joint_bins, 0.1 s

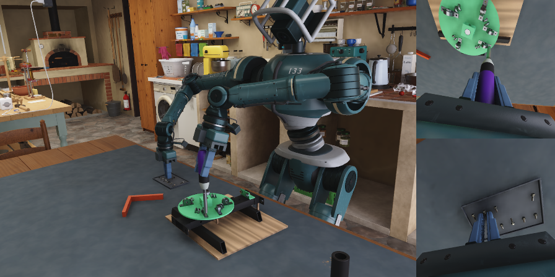R joints 59 80 -92 103 -104 60 -144, 348 -431 15, -1 0 -100, 16 99 0, 7. L joints 101 26 -103 93 -97 70 -124, 545 74 231, 34 -7 -94, 22 98 0, 29. Torso joints 400. Base. Camera 1094 800 584, -60 -75 -28, -77 63 -5

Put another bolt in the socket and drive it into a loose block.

128 128 128 128 128 128 128 20 128 128 128 128 128 128 128 0 128 128 128 128
